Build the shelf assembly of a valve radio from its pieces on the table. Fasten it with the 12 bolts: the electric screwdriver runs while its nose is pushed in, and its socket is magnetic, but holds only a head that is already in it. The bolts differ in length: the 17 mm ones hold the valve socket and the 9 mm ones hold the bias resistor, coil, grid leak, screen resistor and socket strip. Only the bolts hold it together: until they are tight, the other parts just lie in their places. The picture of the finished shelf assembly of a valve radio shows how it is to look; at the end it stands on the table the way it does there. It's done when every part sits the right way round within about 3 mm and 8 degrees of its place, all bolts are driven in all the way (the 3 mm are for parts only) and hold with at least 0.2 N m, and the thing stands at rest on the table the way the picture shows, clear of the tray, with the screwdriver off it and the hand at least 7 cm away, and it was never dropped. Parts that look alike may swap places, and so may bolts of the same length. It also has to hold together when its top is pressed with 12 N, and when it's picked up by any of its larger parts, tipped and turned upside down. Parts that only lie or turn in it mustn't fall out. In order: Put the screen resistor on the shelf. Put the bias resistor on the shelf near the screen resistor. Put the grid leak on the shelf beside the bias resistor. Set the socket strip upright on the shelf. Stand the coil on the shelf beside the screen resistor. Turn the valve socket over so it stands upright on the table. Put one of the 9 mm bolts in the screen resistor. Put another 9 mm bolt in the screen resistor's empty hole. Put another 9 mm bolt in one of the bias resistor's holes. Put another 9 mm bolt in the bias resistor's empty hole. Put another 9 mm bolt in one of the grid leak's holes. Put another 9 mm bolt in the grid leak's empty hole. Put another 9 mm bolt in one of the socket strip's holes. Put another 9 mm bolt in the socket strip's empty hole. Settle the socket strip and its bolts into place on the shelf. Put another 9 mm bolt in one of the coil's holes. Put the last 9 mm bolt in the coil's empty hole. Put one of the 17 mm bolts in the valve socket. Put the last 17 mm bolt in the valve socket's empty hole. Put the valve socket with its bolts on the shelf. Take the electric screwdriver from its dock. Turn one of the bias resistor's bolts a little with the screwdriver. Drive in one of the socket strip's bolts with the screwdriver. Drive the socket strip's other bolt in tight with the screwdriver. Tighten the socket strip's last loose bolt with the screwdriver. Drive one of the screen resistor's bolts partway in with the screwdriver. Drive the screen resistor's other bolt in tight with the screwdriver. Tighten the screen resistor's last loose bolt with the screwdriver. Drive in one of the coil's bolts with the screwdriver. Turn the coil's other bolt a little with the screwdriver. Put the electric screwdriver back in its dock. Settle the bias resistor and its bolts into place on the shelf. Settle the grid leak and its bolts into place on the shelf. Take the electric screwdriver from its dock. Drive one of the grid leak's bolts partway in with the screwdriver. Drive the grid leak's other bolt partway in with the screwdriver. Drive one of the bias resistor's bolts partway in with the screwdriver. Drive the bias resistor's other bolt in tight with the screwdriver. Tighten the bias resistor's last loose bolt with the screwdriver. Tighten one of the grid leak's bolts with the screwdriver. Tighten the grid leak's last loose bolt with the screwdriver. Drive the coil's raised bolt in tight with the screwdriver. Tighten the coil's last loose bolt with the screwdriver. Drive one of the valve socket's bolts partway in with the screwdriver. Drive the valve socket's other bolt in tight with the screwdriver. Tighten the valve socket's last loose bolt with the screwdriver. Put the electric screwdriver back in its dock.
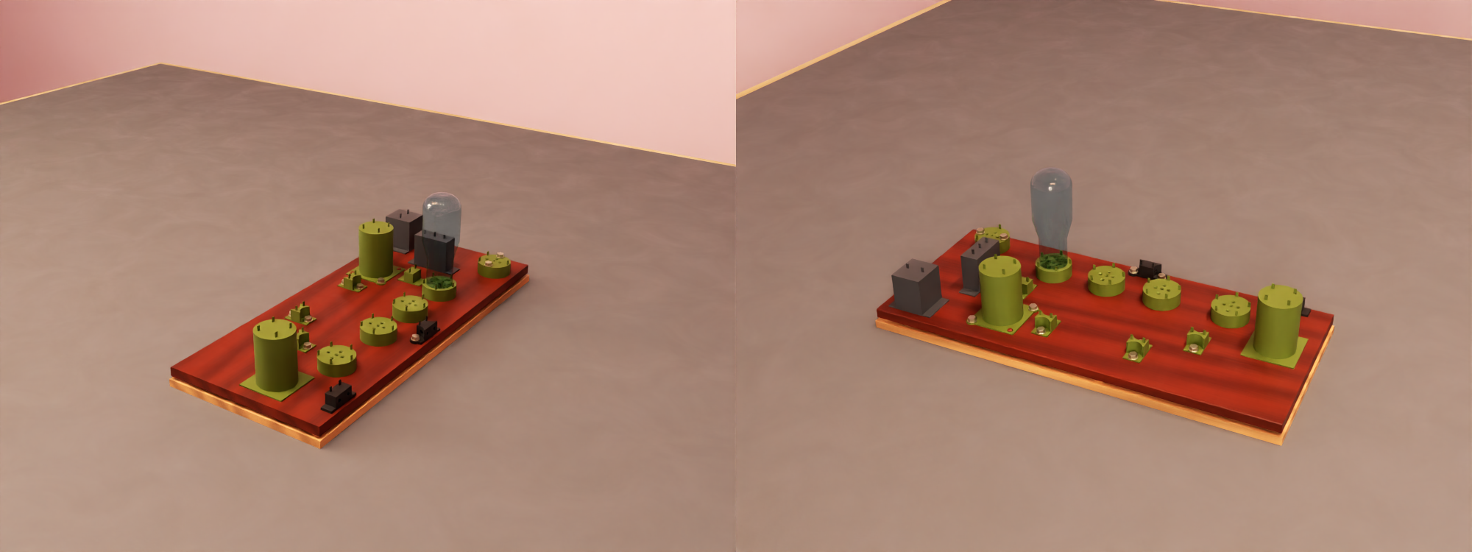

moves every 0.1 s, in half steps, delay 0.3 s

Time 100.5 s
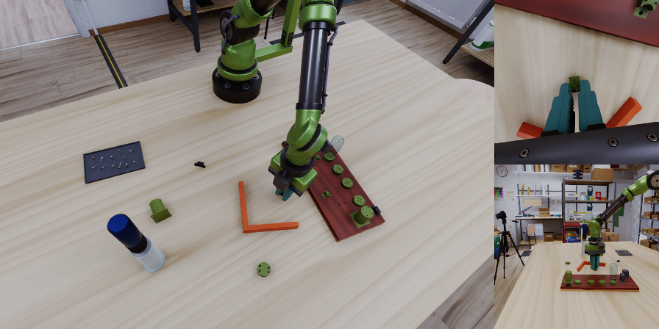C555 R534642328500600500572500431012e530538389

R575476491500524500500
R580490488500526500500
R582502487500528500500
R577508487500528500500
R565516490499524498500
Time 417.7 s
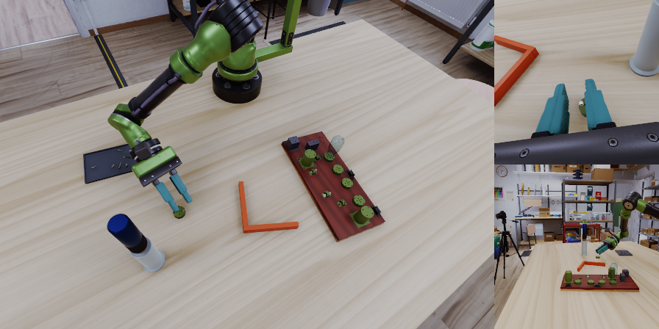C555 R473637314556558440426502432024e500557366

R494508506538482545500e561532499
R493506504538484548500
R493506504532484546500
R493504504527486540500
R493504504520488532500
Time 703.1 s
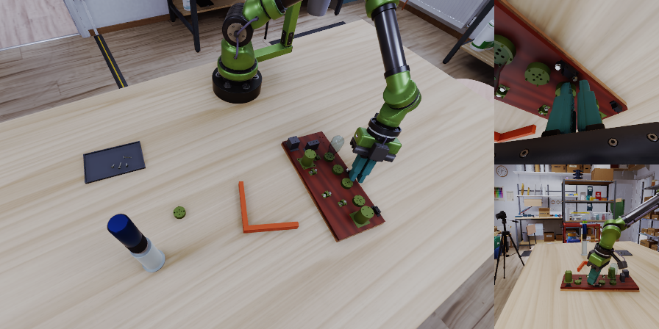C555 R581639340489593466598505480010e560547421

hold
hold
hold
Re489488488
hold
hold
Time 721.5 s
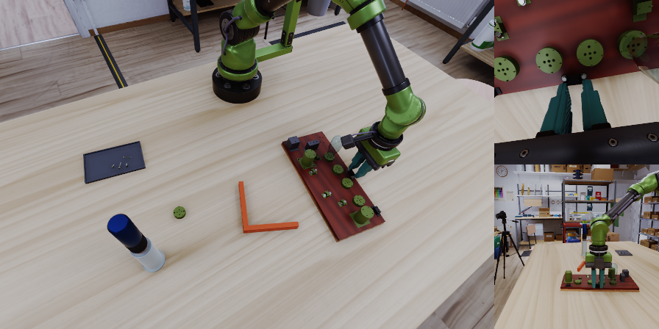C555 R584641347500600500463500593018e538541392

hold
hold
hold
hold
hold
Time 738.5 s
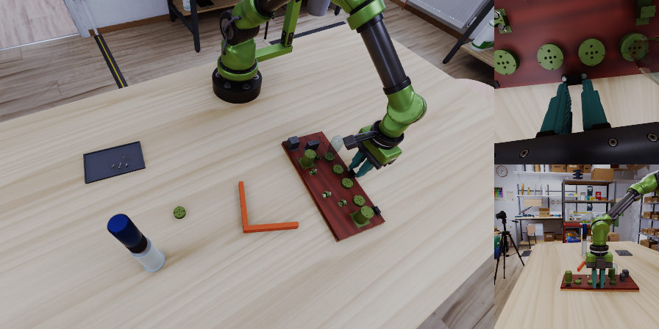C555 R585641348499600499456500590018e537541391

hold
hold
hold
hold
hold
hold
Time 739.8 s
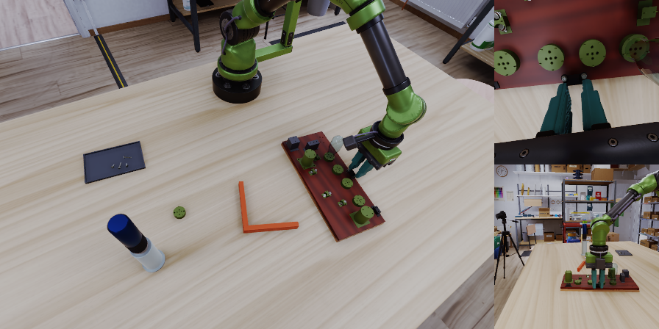C555 R585641348499600499456500590018e537541391

hold
hold
hold
hold
hold
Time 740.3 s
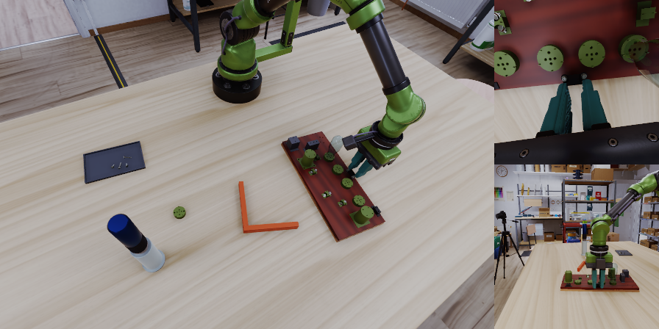C555 R584641348499600499456500590018e537541391

hold
hold
hold
hold
hold
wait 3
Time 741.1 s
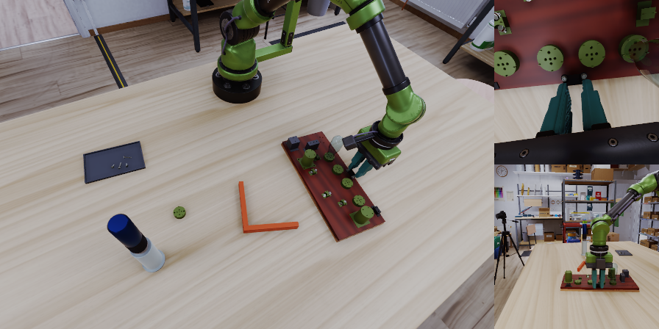C555 R584641348499600499456500590018e537541391

hold
hold
hold
hold
hold
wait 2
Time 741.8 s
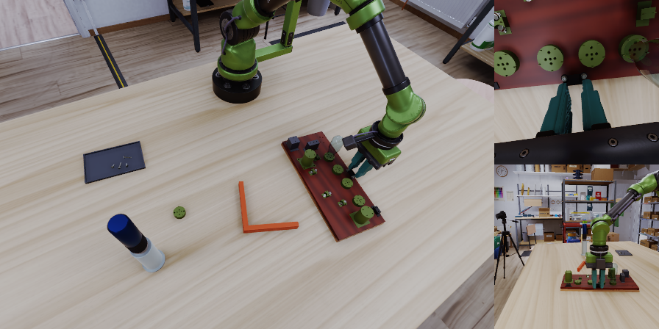C555 R584641348499600499456500590018e537541391

hold
hold
hold
hold
hold
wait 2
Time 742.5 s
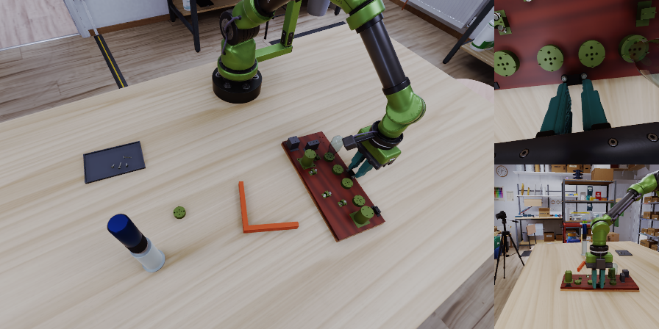C555 R584641348499600499456500590018e537541391

hold
hold
hold
hold
hold
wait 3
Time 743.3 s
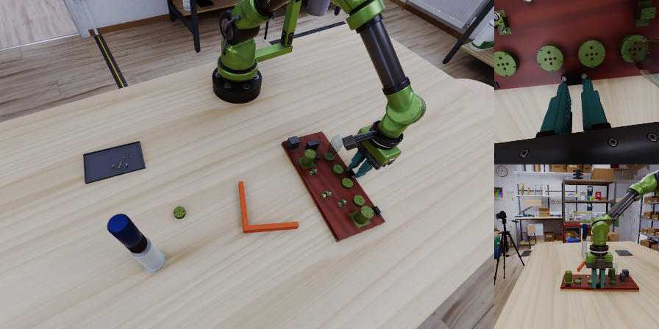C555 R584641348499600499456500590018e537541391

hold
hold
hold
hold
hold
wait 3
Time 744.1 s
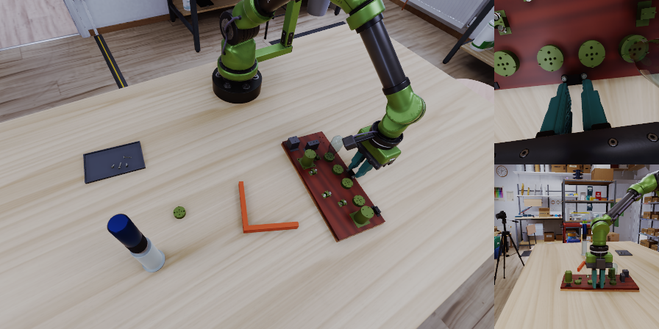C555 R584641348499600499456500590018e537541391

hold
hold
hold
hold
hold
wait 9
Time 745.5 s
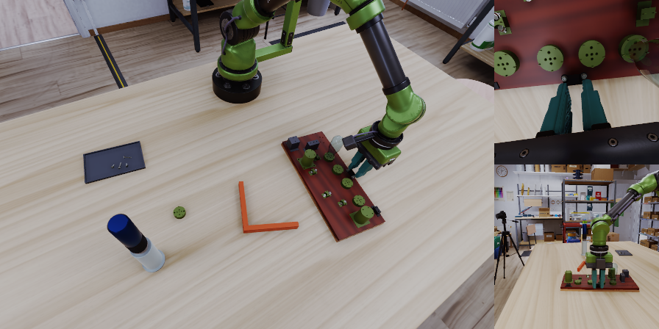C555 R584641348499600499456500590018e537541391

hold
hold
hold
hold
hold
hold
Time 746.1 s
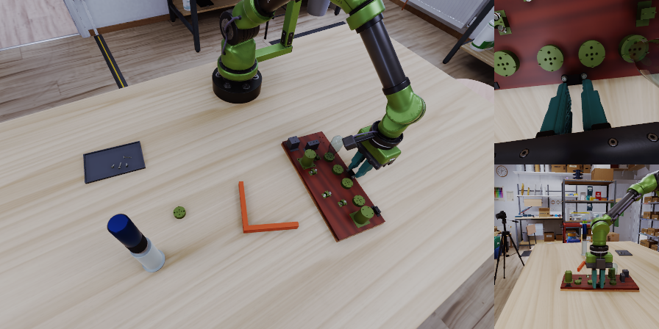C555 R584641348499600499456500590018e537541391

hold
hold
hold
hold
hold
hold
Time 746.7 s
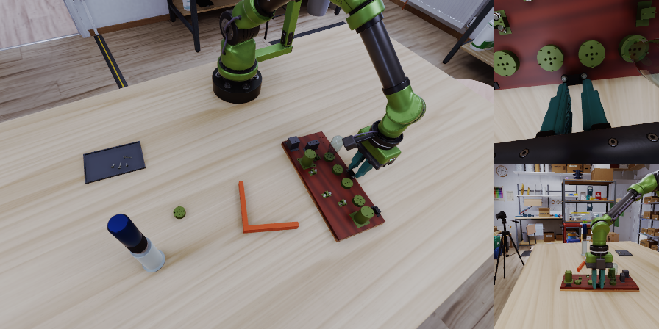C555 R584641348499600499456500590018e537541391

hold
hold
hold
hold
hold
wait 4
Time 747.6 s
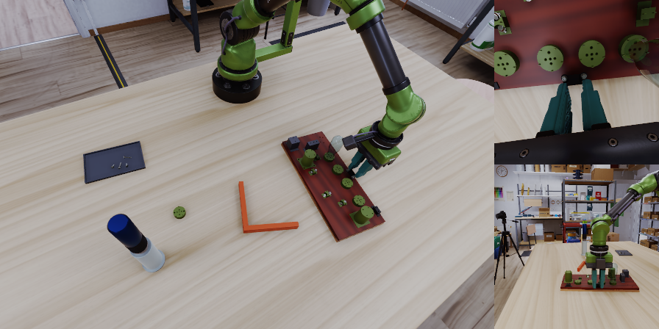C555 R584641348499600499456500590018e537541391

hold
hold
hold
hold
hold
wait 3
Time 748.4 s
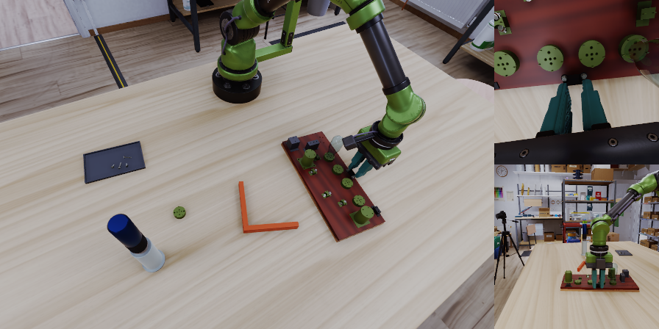C555 R584641348499600499456500590018e537541391

hold
hold
hold
hold
hold
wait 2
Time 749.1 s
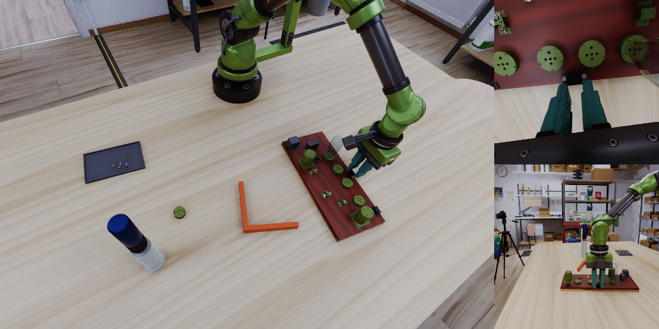C555 R584641348499600499456500590018e537541391

hold
hold
hold
hold
hold
hold
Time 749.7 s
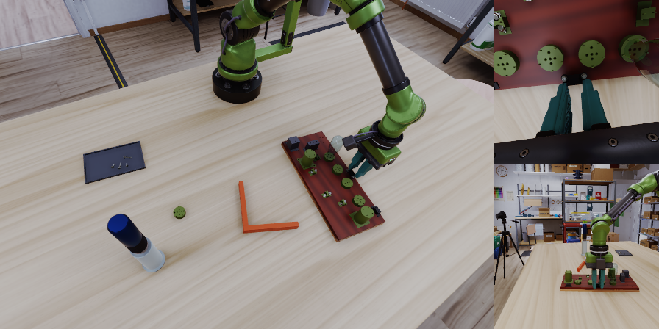C555 R584641348499600499456500590018e537541391

hold
hold
hold
hold
hold
R500498500
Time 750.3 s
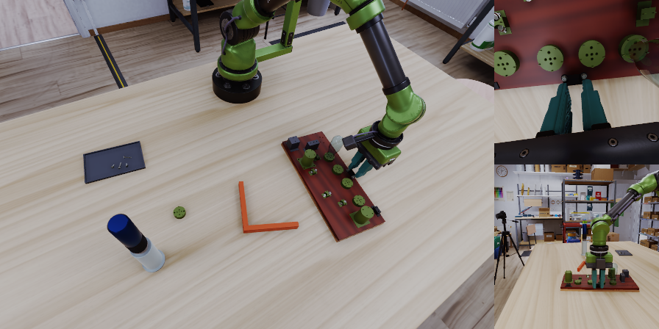C555 R584641348499600499456500590018e537541391

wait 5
Re494502494
hold
hold
hold
hold
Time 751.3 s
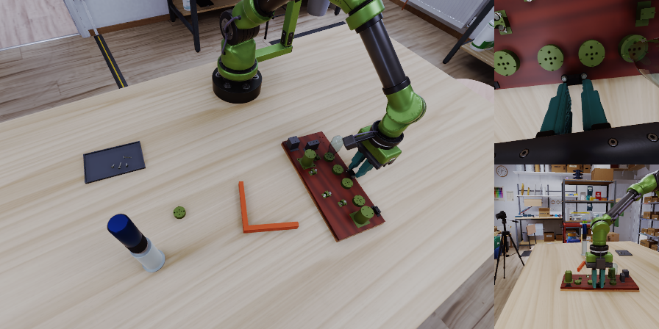C555 R584641348499600499456500590018e536540391

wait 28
R501502502
hold
R501502502
hold
R500502500
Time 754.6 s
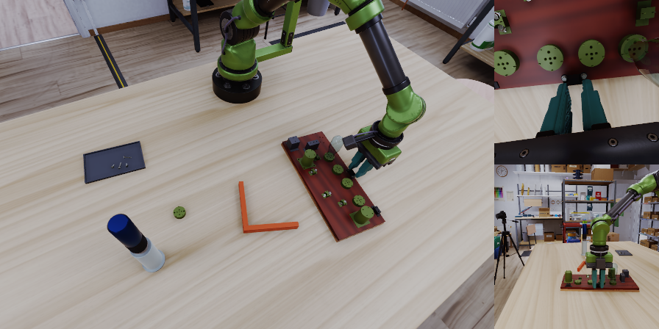C555 R584641348499600499456500590018e536541391

hold
R499502498
hold
R500502500
R500502500
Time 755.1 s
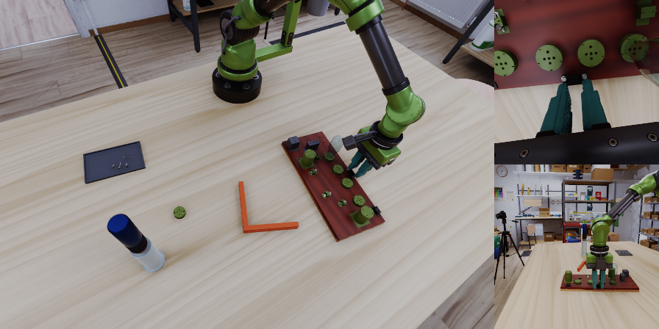C555 R585642348499600499456500590018e536541391

R500502500
R500502500
hold
hold
hold
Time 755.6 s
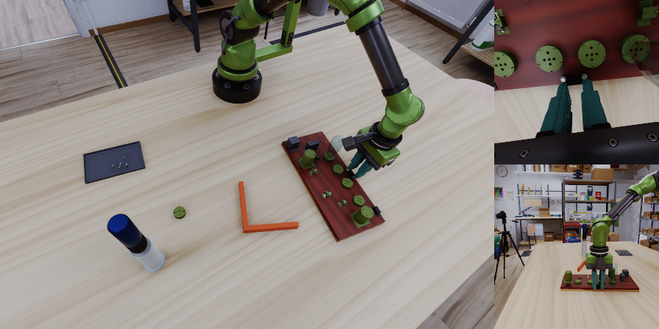C555 R584642348499600499456500590018e536541390

hold
hold
hold
hold
hold
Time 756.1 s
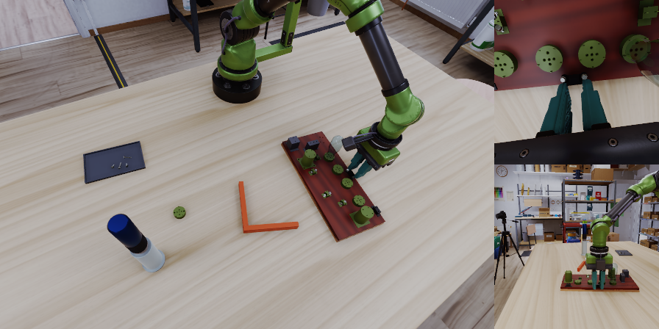C555 R584642348499600499456500590018e536541390

hold
hold
hold
hold
hold
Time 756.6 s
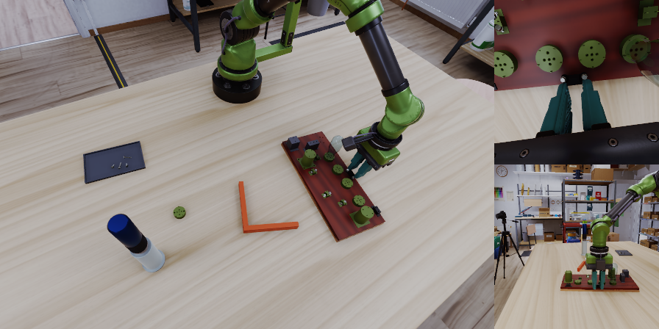C555 R584642348499600499456500590018e536541390

hold
hold
hold
hold
hold
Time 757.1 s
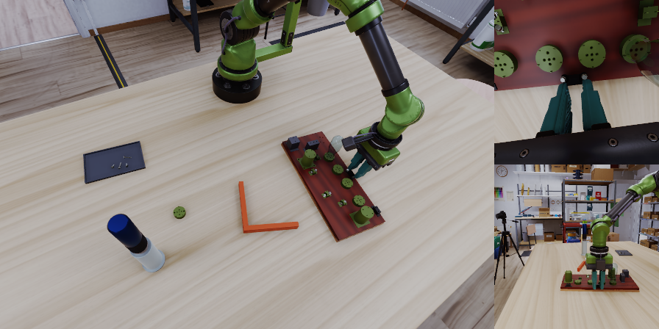C555 R584642348499600499456500590018e536541390

hold
hold
hold
hold
hold
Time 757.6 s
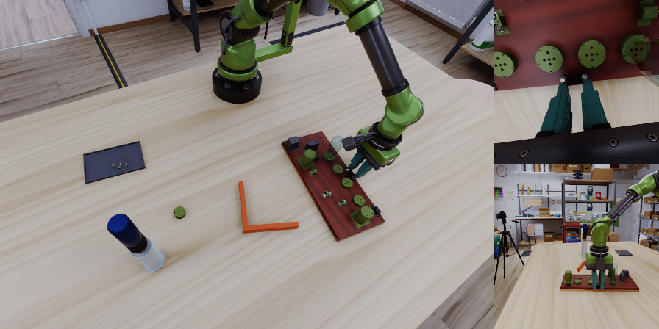C555 R584642348499600499456500590018e536541390

hold
hold
hold
hold
hold
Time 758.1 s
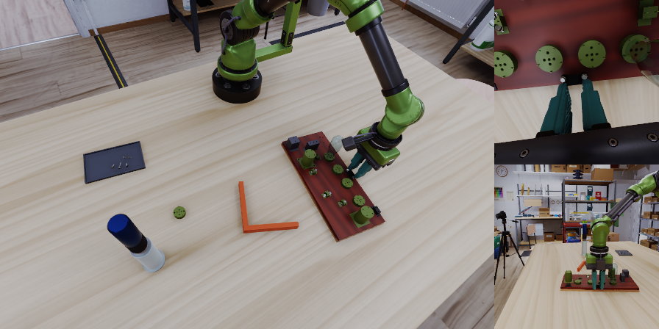C555 R584642348499600499456500590018e536541390

hold
hold
hold
hold
hold
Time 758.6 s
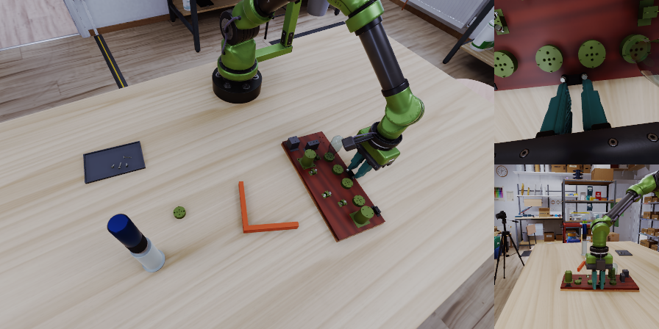C555 R584642348499600499456500590018e536541390

hold
hold
hold
hold
hold
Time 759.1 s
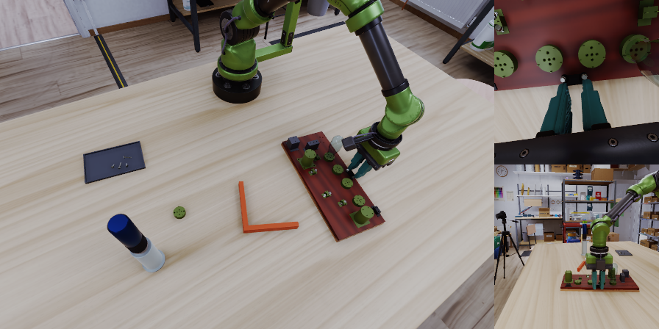C555 R584642348499600499456500590018e536541390

R500500500500500500514
R500500500500500500504
hold
hold
hold
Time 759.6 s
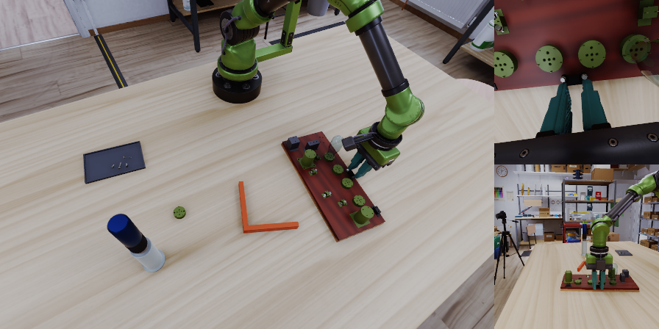C555 R584642348499600499456500590018e536541390

hold
hold
hold
hold
Re494502494
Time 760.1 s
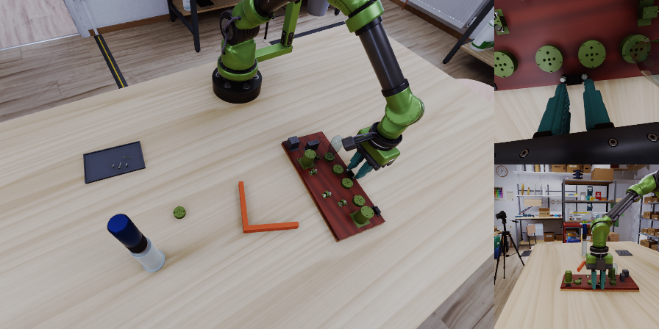C555 R584642348499600499456500590022e536541390

hold
hold
hold
hold
hold
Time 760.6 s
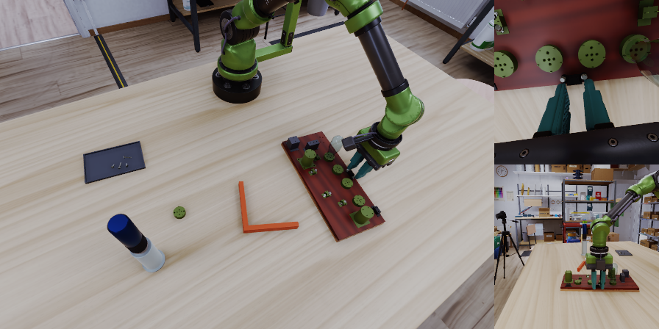C555 R584642348499600499456500590022e536541390

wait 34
R500500500500500500492
hold
hold
hold
hold
hold
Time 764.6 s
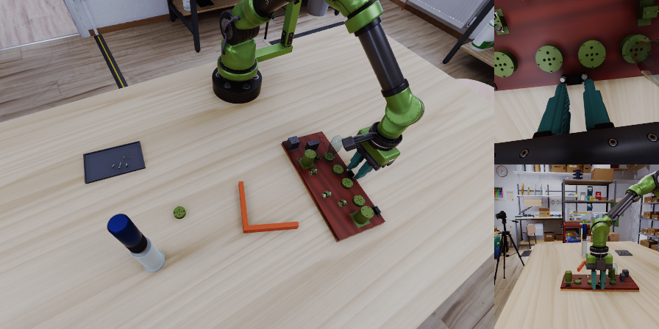C555 R585642348499600499456500590022e536541390

hold
hold
R501498497
hold
hold
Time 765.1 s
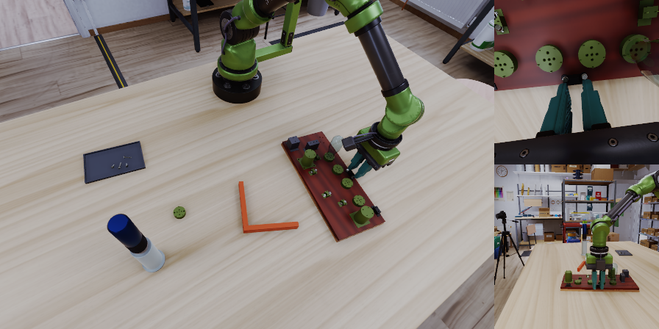C555 R585642348499600499456500590018e536541390

hold
hold
hold
hold
R499502503
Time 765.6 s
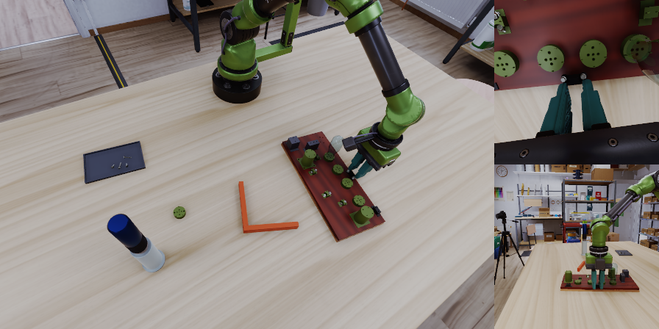C555 R585642347499600499456500590018e536541389

hold
hold
hold
hold
hold
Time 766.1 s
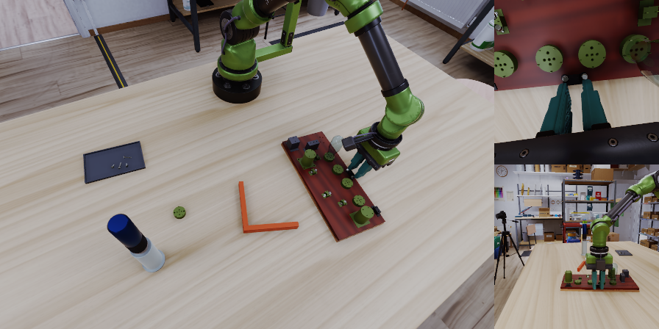C555 R584642348499600499456500590018e536541390

hold
hold
hold
hold
hold
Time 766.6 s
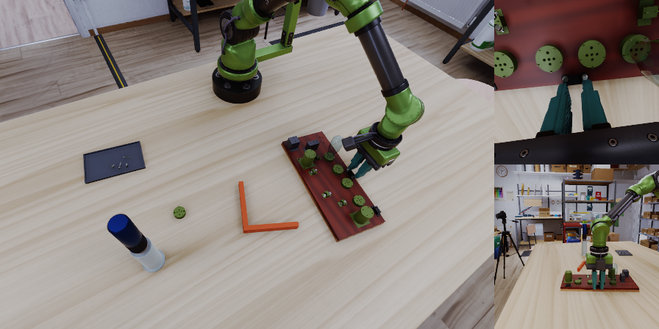C555 R585642348499600499456500590018e536541390

hold
hold
hold
hold
hold
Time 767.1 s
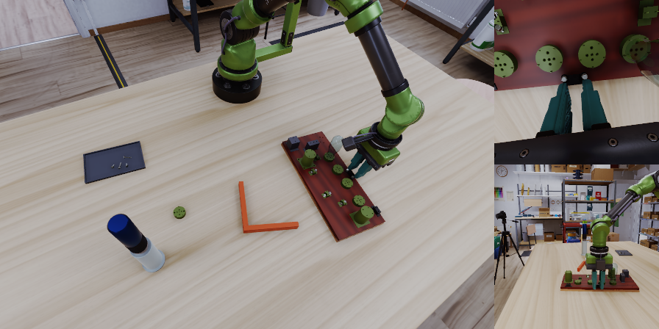C555 R584642348499600499456500590018e536541390

hold
hold
hold
hold
hold
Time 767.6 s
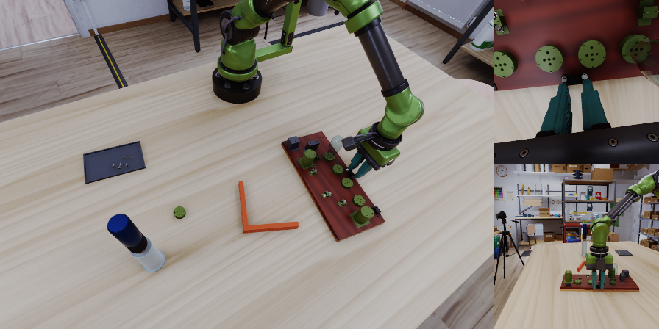C555 R584642348499600499456500590018e536541390

hold
hold
hold
hold
hold
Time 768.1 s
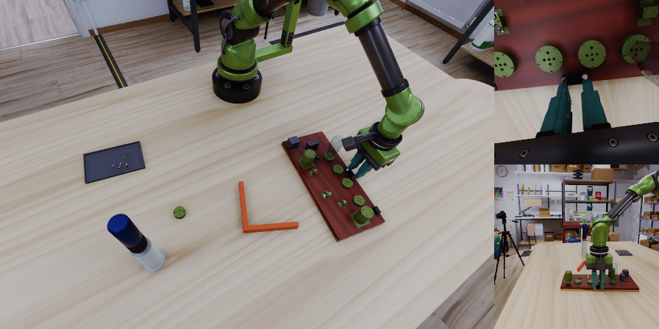C555 R584642348499600499456500590018e536541390

hold
hold
hold
hold
hold
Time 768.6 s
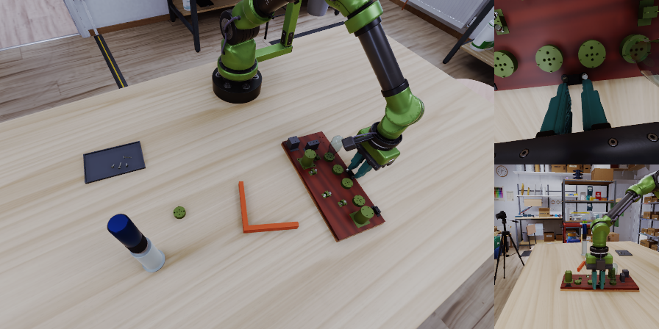C555 R584642348499600499456500590018e536541390

hold
hold
hold
hold
hold
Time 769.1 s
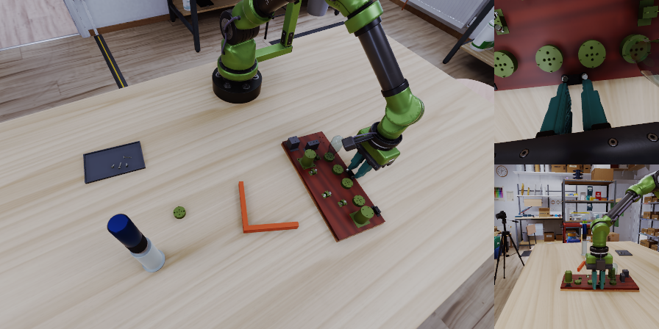C555 R584642348499600499456500590018e536541390

hold
hold
hold
hold
hold
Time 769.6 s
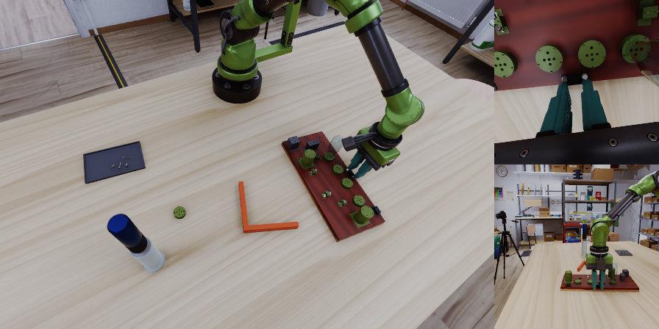C555 R584642348499600499456500590018e536541390

hold
hold
hold
hold
hold
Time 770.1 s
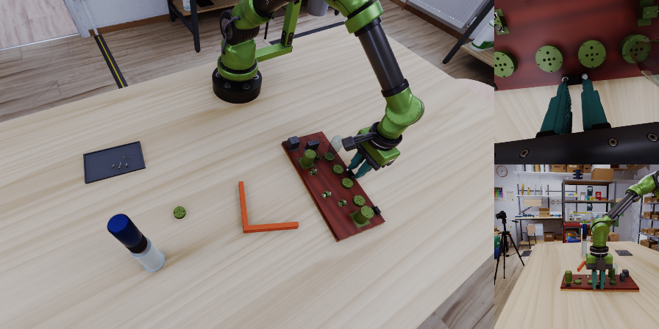C555 R584642348499600499456500590018e536541390

hold
hold
hold
hold
hold
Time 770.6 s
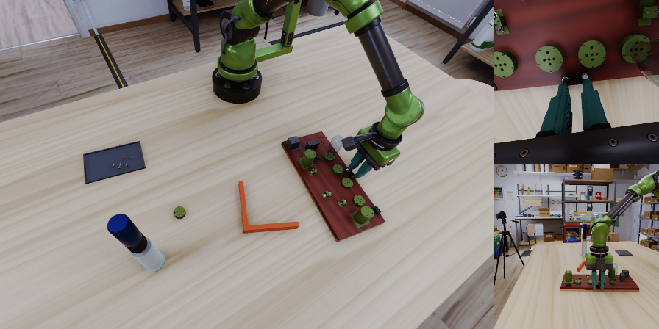C555 R584642348499600499456500590018e536541390

hold
hold
hold
hold
hold
hold
